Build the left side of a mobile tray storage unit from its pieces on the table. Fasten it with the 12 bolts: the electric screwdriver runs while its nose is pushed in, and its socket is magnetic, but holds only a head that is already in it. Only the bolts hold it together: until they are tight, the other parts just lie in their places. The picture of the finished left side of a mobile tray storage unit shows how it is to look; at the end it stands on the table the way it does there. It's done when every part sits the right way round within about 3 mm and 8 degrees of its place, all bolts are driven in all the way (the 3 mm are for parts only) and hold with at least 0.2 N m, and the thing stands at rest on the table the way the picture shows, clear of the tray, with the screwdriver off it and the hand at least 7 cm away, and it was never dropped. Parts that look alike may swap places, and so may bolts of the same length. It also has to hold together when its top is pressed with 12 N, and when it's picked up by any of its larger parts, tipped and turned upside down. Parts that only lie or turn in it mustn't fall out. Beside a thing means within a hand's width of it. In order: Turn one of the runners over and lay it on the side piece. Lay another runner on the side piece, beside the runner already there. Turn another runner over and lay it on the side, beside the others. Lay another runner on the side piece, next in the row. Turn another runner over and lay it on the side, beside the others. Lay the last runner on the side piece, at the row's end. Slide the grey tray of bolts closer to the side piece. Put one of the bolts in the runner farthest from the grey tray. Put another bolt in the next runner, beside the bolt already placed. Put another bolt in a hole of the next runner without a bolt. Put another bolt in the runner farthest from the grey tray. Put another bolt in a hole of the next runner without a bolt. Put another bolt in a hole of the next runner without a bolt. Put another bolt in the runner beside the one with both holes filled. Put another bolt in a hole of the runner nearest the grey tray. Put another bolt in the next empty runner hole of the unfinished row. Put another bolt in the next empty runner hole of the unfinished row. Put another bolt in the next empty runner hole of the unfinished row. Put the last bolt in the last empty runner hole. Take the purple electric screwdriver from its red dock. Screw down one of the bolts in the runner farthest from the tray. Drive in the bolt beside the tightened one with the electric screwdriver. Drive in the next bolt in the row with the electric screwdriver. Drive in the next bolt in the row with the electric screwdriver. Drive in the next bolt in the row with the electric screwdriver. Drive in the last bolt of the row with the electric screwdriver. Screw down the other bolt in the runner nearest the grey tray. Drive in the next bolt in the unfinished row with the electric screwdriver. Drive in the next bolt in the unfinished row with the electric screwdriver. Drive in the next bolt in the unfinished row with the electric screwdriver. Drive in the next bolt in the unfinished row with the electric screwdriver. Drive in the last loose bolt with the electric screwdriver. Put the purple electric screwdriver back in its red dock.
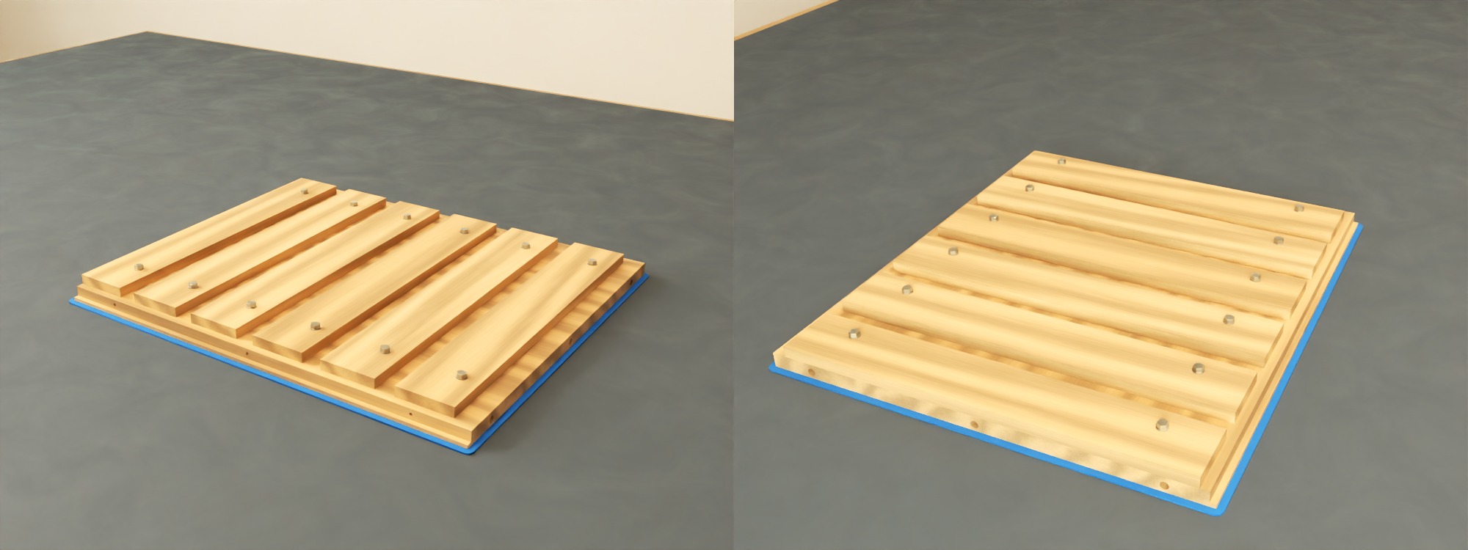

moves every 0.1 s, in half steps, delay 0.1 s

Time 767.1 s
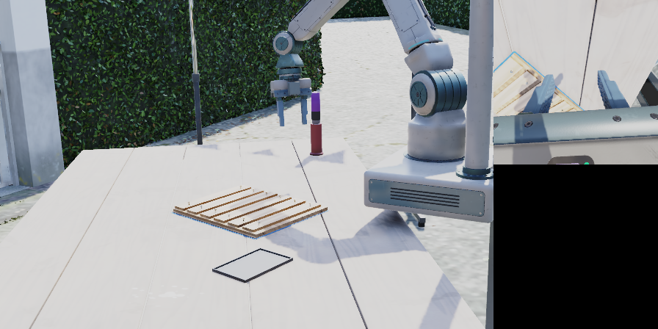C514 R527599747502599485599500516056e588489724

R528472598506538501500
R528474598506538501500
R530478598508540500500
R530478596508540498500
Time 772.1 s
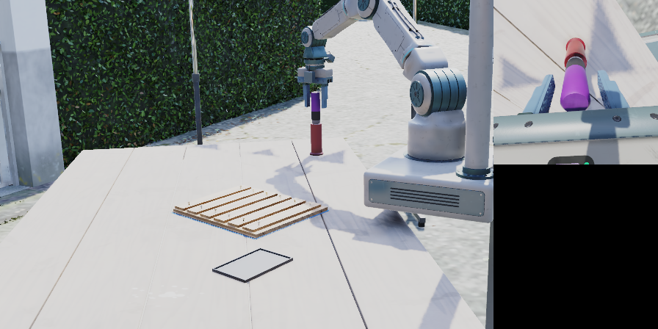C514 R550603828500600500579500439056e590516754

R500524500
hold
hold
R500498500500500500460
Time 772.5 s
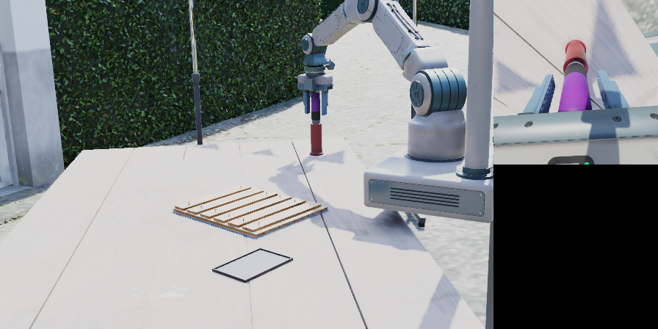C514 R550607828500600500579500439056e589518755

R500500500500500500460
R500500500500500500460
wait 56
R500496500
R500484502
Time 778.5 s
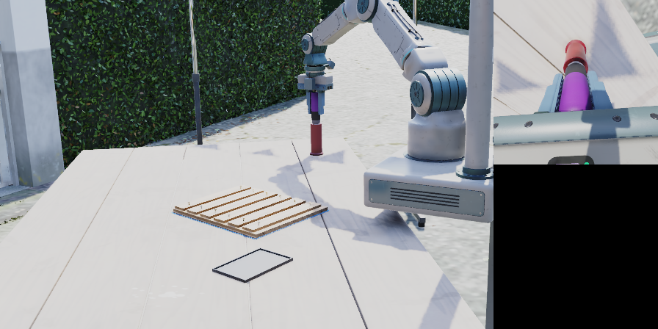C514 R550607828500600501579500439031e589518755

R500466502
R500440500
R498424499
R500412498
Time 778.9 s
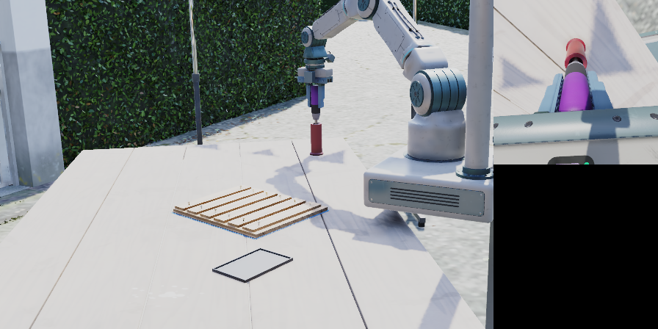C514 R550600828500600500579500439031e590516754

R499408494
R492404483
R478414468
R457448443
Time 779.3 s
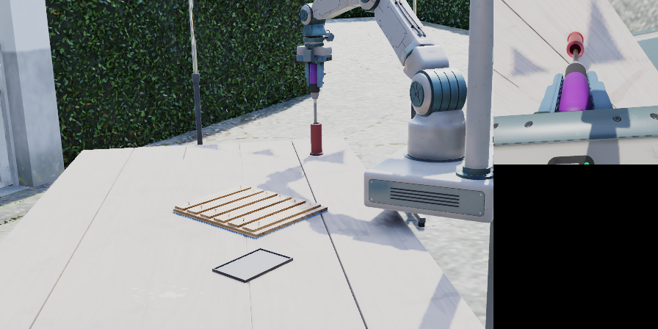C514 R549581826500600501579500439031e590510750

R443484419
R435502405
R434504401500502500500
R437508402
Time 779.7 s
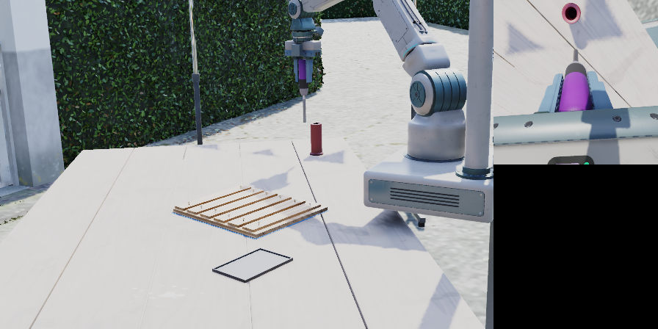C514 R538578810500600501579500439031e588501741

R437512404500504500500
R440514406
R440512406498504500500
R438508406
